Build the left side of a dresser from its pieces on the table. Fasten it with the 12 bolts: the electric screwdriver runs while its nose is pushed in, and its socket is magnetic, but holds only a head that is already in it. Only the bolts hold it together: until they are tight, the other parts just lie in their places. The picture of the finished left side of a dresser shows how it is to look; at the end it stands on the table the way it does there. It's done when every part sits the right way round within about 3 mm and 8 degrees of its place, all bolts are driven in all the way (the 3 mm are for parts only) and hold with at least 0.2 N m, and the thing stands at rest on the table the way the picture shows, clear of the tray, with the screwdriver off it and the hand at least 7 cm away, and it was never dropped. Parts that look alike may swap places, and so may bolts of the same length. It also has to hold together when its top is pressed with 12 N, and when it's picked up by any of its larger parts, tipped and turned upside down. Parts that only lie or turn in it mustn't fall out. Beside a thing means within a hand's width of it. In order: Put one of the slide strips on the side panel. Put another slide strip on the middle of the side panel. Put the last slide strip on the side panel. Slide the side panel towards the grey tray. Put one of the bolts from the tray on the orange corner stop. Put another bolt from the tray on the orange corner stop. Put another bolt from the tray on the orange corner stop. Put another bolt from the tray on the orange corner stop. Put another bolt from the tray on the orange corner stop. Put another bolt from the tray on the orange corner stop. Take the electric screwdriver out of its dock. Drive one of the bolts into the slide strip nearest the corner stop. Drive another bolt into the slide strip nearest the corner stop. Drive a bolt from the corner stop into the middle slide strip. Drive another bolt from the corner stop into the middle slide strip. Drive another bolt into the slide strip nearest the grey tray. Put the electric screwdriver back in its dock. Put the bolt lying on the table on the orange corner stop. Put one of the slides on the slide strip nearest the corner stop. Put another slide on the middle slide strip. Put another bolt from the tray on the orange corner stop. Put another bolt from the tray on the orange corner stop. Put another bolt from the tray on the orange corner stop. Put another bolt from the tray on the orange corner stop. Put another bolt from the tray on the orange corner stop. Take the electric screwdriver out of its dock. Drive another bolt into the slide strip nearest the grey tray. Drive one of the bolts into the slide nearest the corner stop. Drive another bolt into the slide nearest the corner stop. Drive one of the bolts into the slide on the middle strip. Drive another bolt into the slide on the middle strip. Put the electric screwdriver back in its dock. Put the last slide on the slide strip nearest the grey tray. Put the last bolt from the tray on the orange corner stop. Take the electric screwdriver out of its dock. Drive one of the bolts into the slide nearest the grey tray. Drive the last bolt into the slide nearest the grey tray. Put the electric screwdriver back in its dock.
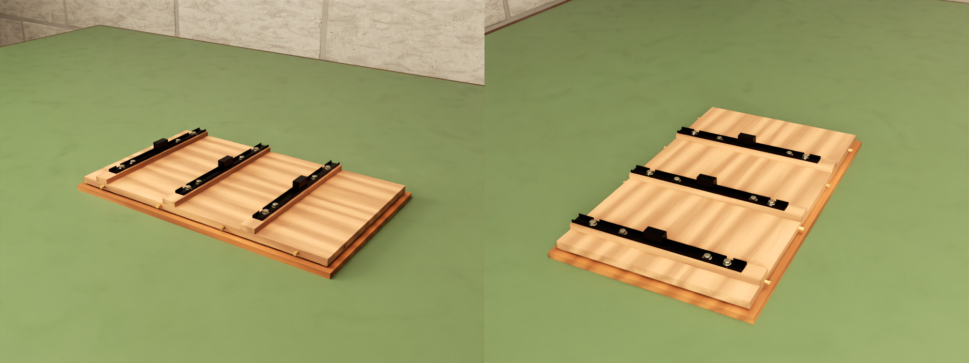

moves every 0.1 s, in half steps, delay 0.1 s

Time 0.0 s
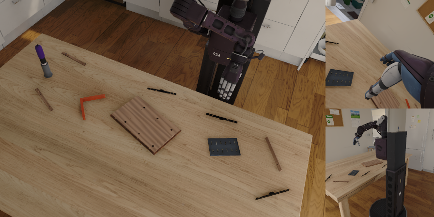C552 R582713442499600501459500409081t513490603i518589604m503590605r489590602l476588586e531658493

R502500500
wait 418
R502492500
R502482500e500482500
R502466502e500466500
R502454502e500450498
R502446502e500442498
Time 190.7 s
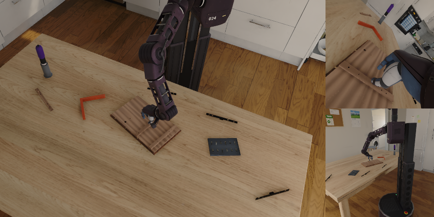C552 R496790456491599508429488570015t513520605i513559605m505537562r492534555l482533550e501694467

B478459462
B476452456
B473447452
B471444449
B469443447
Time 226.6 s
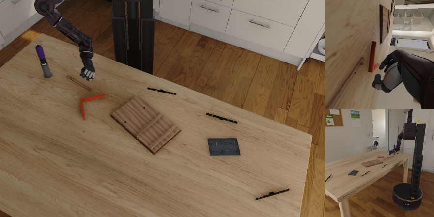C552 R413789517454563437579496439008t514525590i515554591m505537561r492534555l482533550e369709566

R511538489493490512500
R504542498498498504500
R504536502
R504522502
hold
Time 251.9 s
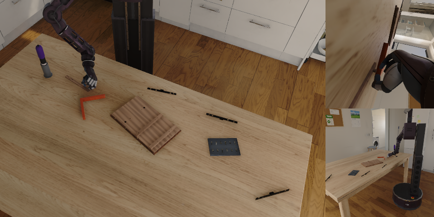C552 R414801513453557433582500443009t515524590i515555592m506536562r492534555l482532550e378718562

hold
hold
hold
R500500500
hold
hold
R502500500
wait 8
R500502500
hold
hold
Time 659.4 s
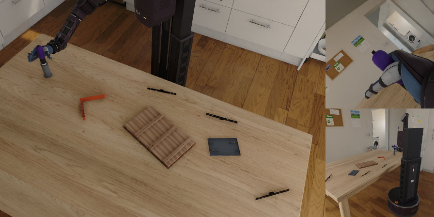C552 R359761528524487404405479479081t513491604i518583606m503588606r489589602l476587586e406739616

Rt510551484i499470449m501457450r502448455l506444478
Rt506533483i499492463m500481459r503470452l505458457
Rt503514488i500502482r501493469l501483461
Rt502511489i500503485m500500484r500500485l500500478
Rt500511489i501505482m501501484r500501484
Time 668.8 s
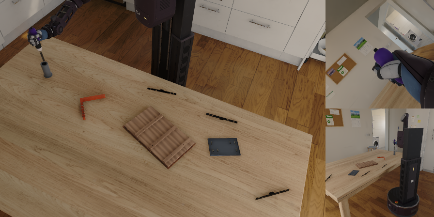C552 R360733524526485405404482477000t529551588i516530565m504530565r492525561l482524557e403728625

B499549540
Rr500509477 B498556546
R504496500l499511480 B498563551
B498566554
R502498502502502500500t499511492l500511480 B497569557
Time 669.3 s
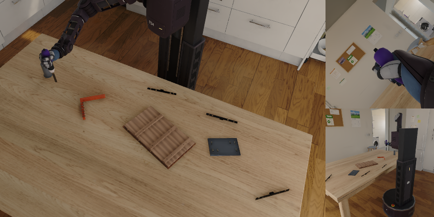C552 R390733484539485409409482463000t529551588i516530565m504530565r493525561l482524557e417728590

Rl500511480 B497568557
B498564553
Rr499509477 B498560549
Rm501507477 B499552543
Rt499510494 B499544536
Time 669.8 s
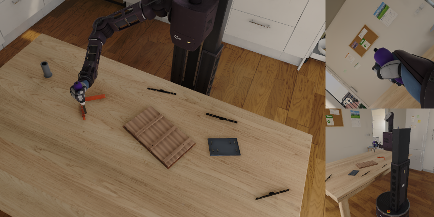C552 R437733438556486418417483447000t530552587i516530565m504530565r493525561l482524557e443729548

B500532526
Rm500507477 B500521517
Rt498510494 B500509507
hold
hold
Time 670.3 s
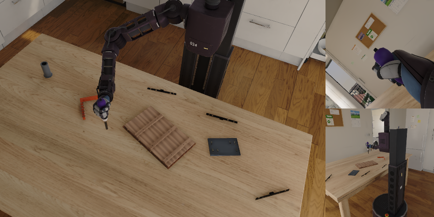C552 R461733421562486423422483440000t530552587i516529565m505530565r493525561l482524557e457729531

Rr498509477l499511480
hold
hold
Rl500511480
hold
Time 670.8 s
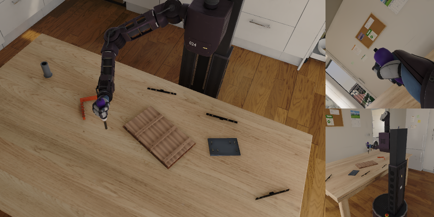C552 R461733421562485423422483440000t530552587i516529565m505530565r492525561l482523557e457729531

hold
Rr499509477
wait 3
Rl499511480
hold
hold
Rl500511480
R508500505502498506500r500509477
R515506511501494514500t499510494
R525516520502488524500
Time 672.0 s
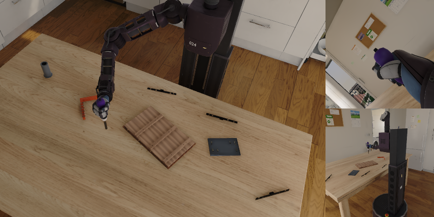C552 R461733421563486423422482440000t530552587i516529565m505530565r493525561l482524557e457728531

R536526533503482536500
R543536545504478548500r499509477
R546550558506474555500
R543560563506472559500
R541568565506472559500
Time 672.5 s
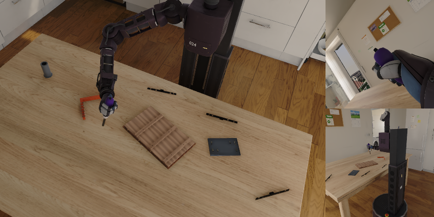C552 R469742430574509433440463429000t530551587i516529565m505530565r493524561l482523556e454725536

R535572567506474557500
R527574568506474555500
R521574568506474553500m499507477
R515576567506476553500
R509578567506476551500
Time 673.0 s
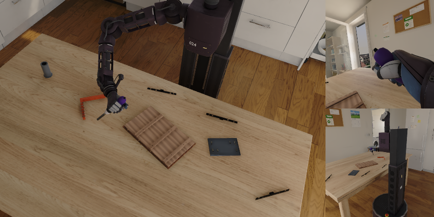C552 R476759445574542448474448419000t530551587i516529565m505530565r493524560l482523556e453721542

R501578568506476549500m500507477
R493578566505478546500r498510477
R487576567505480546500
R483572565505480544500
R482566559505482538500
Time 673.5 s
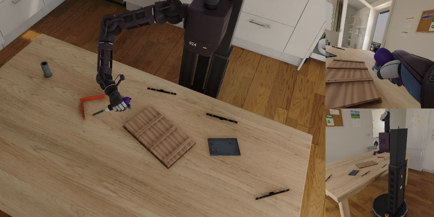C552 R476781463558573464513448415000t530551587i516529565m504530565r493523560l482523556e452720547

R480558551503484534500t498510494l500510481
R483552543504486530500
R483546533502490524500m501507477
R487540517503494514500
R488534505501496508500l500510482
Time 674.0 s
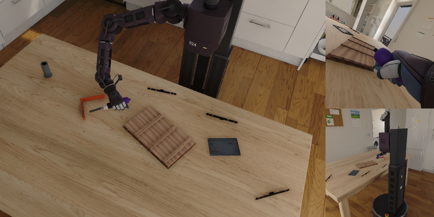C552 R470796475540587473537457417000t530551587i516529565m504529565r492523560l482523556e453721549

R490526499r499511478l501510482
R494516498
hold
hold
hold
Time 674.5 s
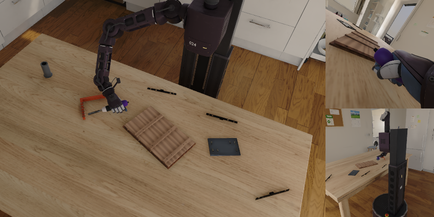C552 R468802475538589474539459418000t530551587i516529565m505529565r493523560l482523556e454725546

hold
hold
hold
Rl501511482
hold
Rl500512482
Rr499511479
Rm500507477
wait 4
Rl499512483
hold
Rl500512483
Rt499510494
hold
R498498500
R494502498
R488504497l499511482
R486504495
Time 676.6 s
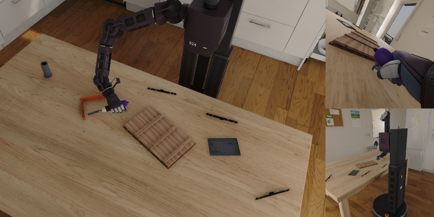C552 R467802475538589474539459418000t530551588i516529565m505529565r493523560l483524557e454725545

R488502495
hold
R500498500
hold
hold
hold
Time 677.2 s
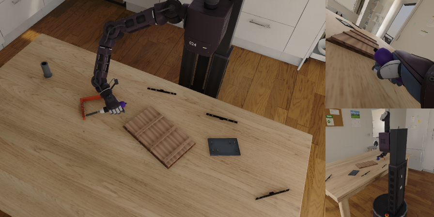C552 R465803474538589474539459418000t530551588i516529565m504529565r493523560l482523556e454726544

hold
hold
hold
hold
hold
hold
Rt498510494
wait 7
R498498500l500512483
R496498500
R496498500
R496498500
Ri501508478
Rr498511480
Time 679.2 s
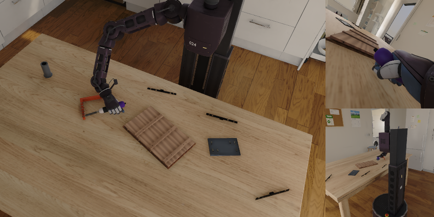C552 R464804474538589474539459418000t530551588i516529565m504529565r493523560l482524556e455727543

R498498500
hold
R500500500
hold
hold
hold
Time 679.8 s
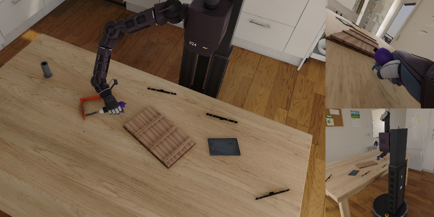C552 R464804474538589474539459418000t530551588i517529565m504529565r492523560l482524556e455727543

R498496500
R500494500
hold
hold
hold
hold
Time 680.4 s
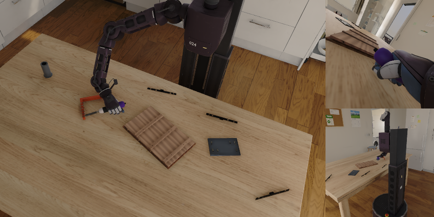C552 R464804474538589474539459418000t530551588i517529565m504529565r492523560l482524556e455727543

Ri500509478r499511479
hold
hold
Re505514512
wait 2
Rl499511483
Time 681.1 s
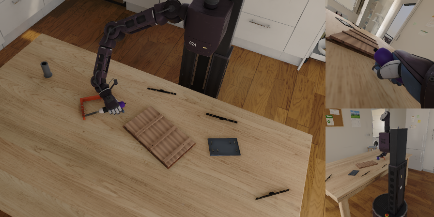C552 R464804474538589474539459418000t530551588i516529565m504529565r493523560l482524556e455729545

hold
hold
hold
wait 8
R500498502502500502500
R498500504510498505500
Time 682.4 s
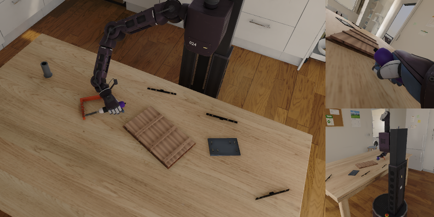C552 R464804474538589474539459418000t530551588i516529565m504529565r493523560l482523556e455729545

R498500506517496507500
R497500508523496508500
R497498508525496508500l500511482
R497498508525496508500
R497498508525496508500
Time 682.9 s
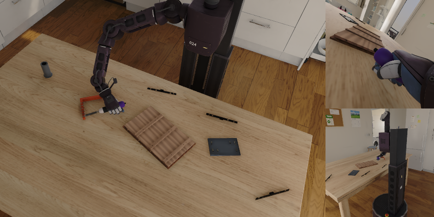C552 R463804476534593487543472414000t530551588i516529565m504529565r493523560l482523556e454725543

R499498508525496508500
R497496508525496510500
R498496506525496510500l500512483
R498496506525496510500
R497496508525496508500
